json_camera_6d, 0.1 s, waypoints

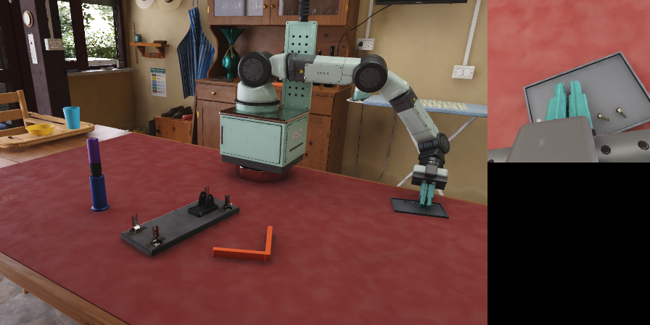R 549 124 1080, -36 81 -47, -90 -17 40, 7. Camera 1240, 2 -94 -33
{"arm": {"position": [0.549, 0.124, 1.080], "rotation": [-0.244, -0.565, -0.788, -0.901, -0.170, 0.400], "gripper": 0.007}}

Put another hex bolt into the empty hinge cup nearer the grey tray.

{"arm": {"position": [0.549, 0.125, 1.080], "rotation": [-0.245, -0.566, -0.787, -0.900, -0.168, 0.402], "gripper": 0.011}}
